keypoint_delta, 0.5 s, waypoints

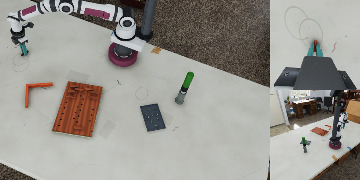R -492 1243 1082, 0 100 0, -73 0 68, 8. Camera 1255, 9 82 57, 99 -11 0

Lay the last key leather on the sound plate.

R500488500491500503509500497
